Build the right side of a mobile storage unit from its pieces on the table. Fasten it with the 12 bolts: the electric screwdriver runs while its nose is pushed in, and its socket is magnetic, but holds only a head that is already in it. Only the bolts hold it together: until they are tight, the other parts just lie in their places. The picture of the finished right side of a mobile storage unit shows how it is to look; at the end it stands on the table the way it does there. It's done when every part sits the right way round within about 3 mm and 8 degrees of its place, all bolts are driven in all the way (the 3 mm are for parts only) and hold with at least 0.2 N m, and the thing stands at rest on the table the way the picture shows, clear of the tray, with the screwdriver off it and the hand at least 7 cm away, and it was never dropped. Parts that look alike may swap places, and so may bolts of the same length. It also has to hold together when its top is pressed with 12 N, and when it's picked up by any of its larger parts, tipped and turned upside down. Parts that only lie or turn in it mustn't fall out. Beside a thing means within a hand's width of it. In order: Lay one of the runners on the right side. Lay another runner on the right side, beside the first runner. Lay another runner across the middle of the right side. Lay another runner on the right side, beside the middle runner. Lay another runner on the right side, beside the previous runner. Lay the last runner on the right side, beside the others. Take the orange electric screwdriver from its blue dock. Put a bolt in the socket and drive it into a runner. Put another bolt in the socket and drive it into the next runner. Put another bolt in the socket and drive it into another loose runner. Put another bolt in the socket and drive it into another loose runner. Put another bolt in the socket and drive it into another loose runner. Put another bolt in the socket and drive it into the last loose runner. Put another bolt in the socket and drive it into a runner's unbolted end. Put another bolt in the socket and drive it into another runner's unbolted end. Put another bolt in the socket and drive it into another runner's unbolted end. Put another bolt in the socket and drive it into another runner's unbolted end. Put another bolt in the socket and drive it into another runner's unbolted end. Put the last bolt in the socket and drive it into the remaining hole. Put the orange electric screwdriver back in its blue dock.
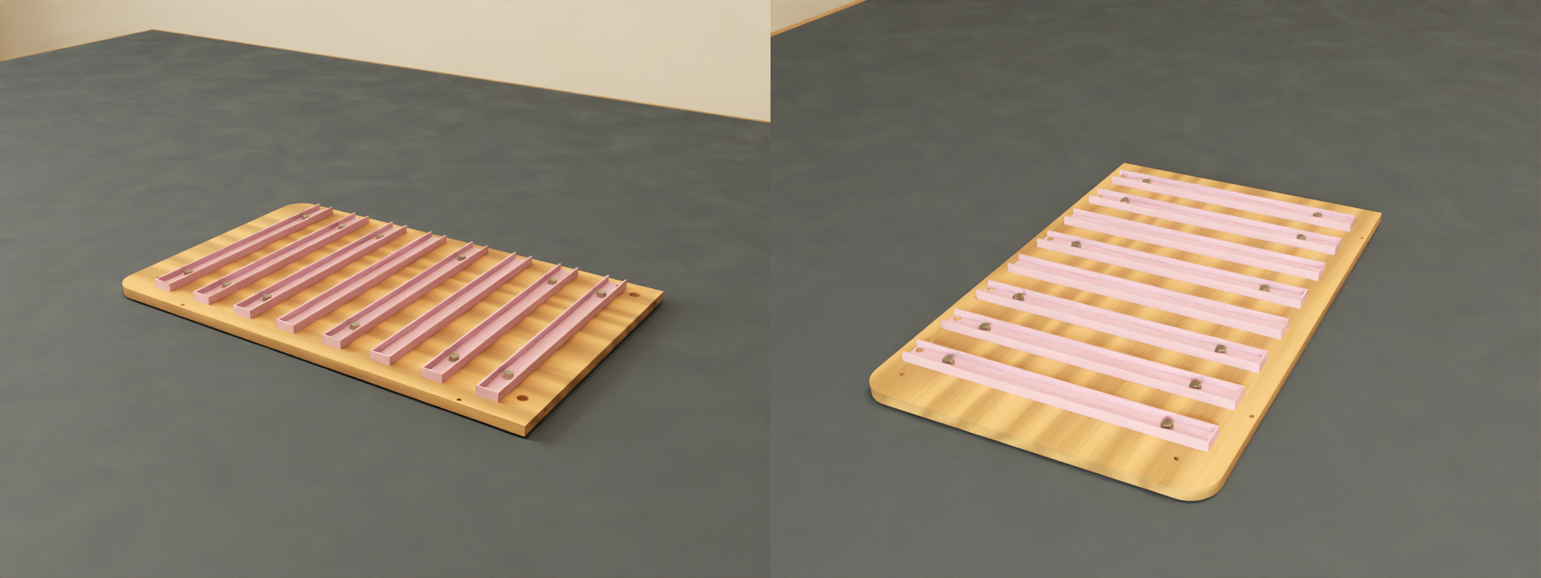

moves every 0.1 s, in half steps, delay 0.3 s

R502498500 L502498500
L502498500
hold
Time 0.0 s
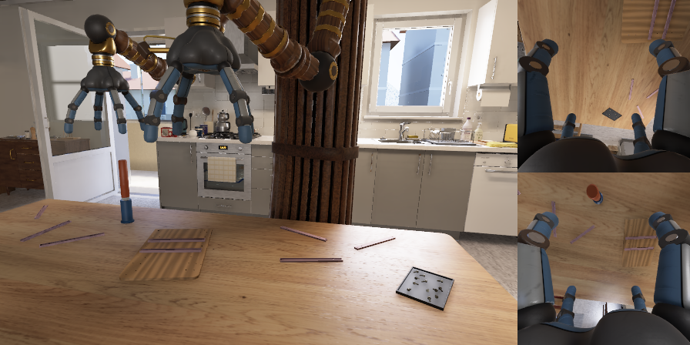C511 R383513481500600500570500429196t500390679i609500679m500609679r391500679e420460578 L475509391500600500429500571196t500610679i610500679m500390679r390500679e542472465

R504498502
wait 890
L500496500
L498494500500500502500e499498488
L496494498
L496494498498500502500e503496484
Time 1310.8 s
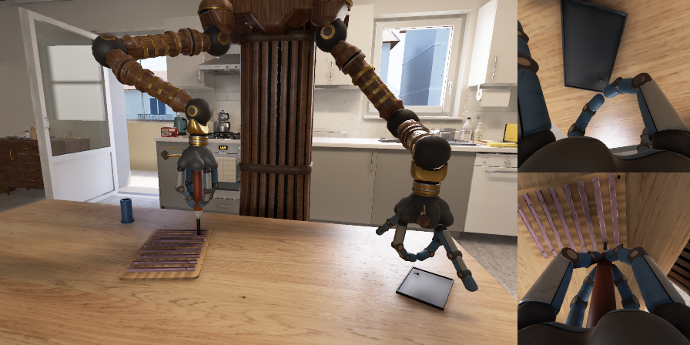C511 R452571475497600496578505562021t500480678i521496678m504521677r481503676e371451517 L603594425500600500407500462005t500512663i646500657m500488663r354500657e632510524

R497546508 L490502499500470498500
L492500499500478500500
R497546510m496462473 L496500500500484500500
hold
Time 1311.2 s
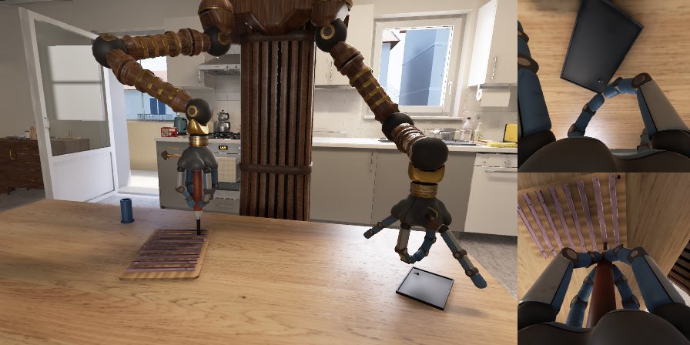C511 R452571475497600496578505562021t500481678i521496678m504521676r481503676e371451516 L602594425500600500418500443005t500512663i646500657m500488663r354500657e628513525

hold
R497546510
hold
R497546508
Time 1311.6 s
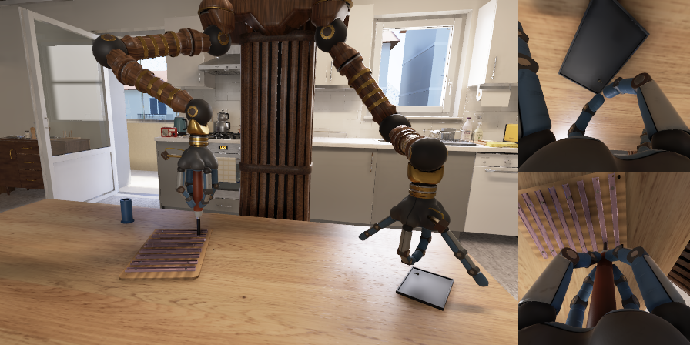C511 R452571475497600496578505562021t500481678i521496678m504521676r481503676e371451516 L601595425500600500422500437005t500512663i646500657m500488663r354500657e626514525

hold
hold
hold
hold
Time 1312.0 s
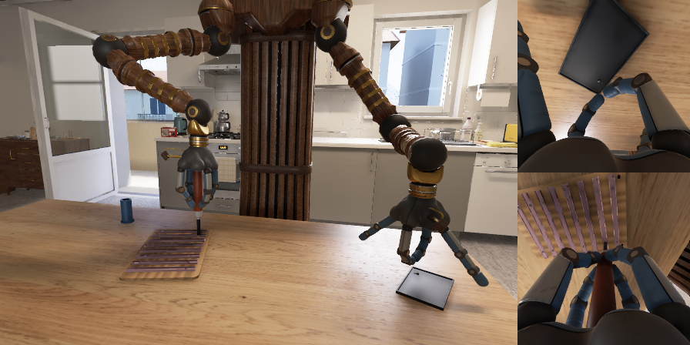C511 R452571475497600496578505562021t500481678i521496678m504521676r481503676e372451516 L601594425500600500422500437005t500512663i646500657m500488663r354500657e626514525

R497546510
hold
Rr534492475
hold
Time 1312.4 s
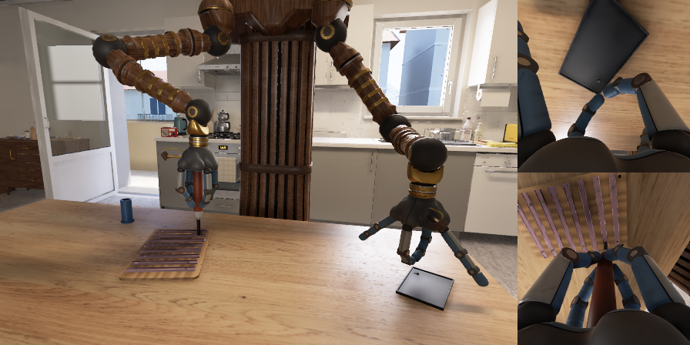C511 R452571475497600496578505563020t500481678i520492677m509520676r483508675e371451517 L601595425500600500422500437005t500512663i646500657m500488663r354500657e626514525

hold
hold
hold
hold
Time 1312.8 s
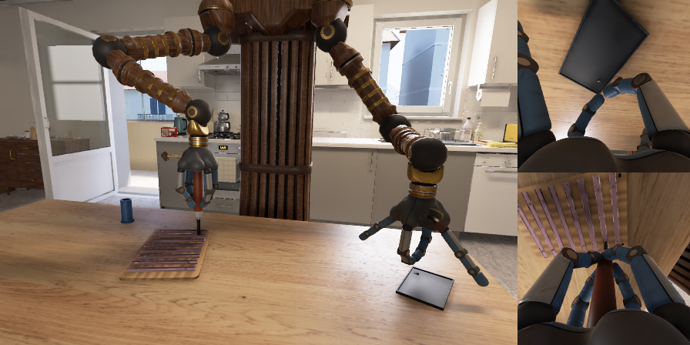C511 R452571475497600495578505563020t500481678i520492677m509520676r483508675e371451517 L601594425500600500422500437005t500512663i646500657m500488663r354500657e626514526

hold
R495544510504498500500
R495546510504494500500
R497522510502490500500
R495452508
R495398506e484428499
R499418506i459507470r535493474
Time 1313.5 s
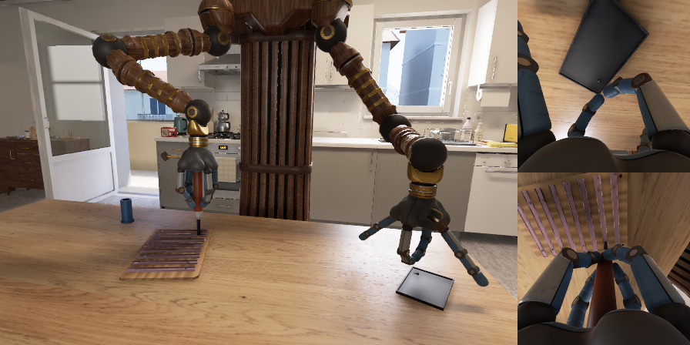C511 R452571475497600496576505565020t500480678i520492677m509520676r482507675e371450516 L601594425500600500422500437005t500512663i646500657m500488663r354500657e626514526

R501470506 L499496506
hold
hold
R500500502
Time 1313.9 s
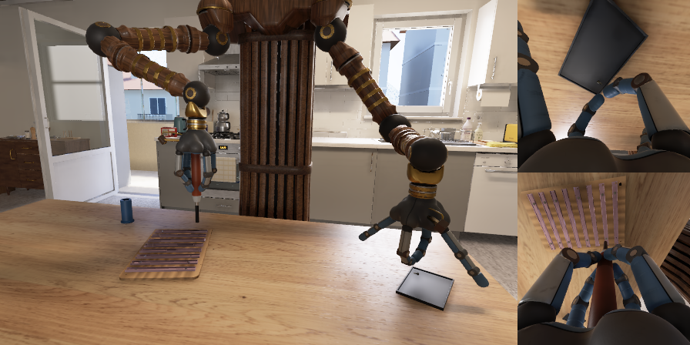C511 R451557476497600496575505566021t500480679i520493678m508520676r482507676e368440517 L601594425500600500422500437005t500512663i646500657m500488663r354500657e626514526

hold
Rm492462473
hold
hold
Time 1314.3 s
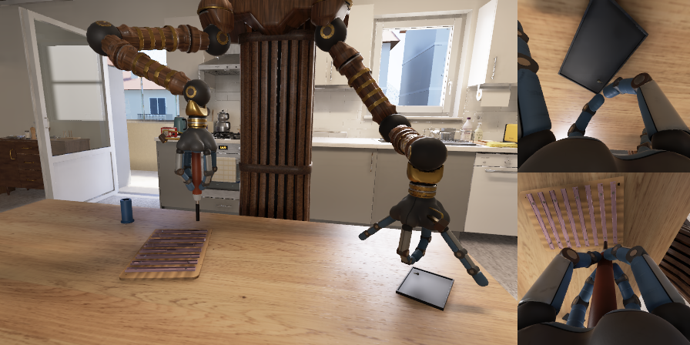C511 R452557476497600497575504566021t500480679i520493678m508520676r482507676e369440517 L601594425500600500422500437005t500512663i646500657m500488663r354500657e626514526

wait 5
Rr535494474
Ri459506470
hold
hold
hold
Rm493462472
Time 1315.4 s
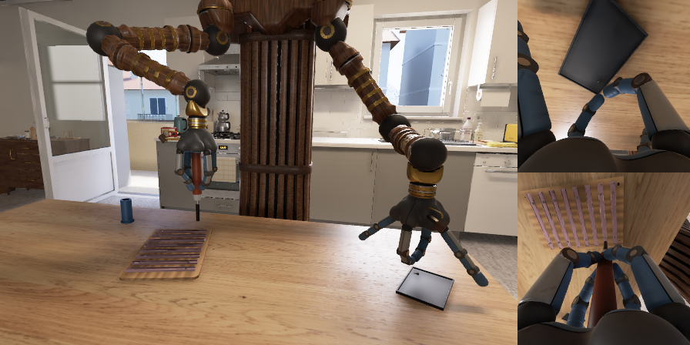C511 R452557476497600497575504566021t500480679i520493678m508520676r482507676e369440517 L601594425500600500422500437005t500512663i646500657m500488663r354500657e626514526

Rt500529480
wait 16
L500504500496498498500
L502514496494498495500
L505526494493500493500
L505532492491500493500e496506498
L505528494492500495500
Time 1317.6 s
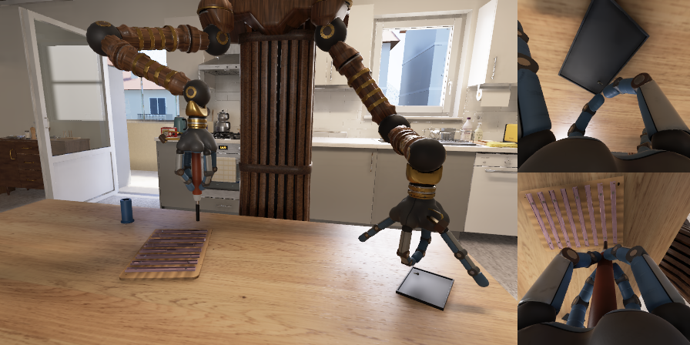C511 R452557476497600497575504566021t500480679i520493678m508520676r482507676e369440517 L601596424501600498423500436005t500512663i646500657m500488663r354500657e626515527

L504518498
L500510502
Lm500499501
Lr502500502
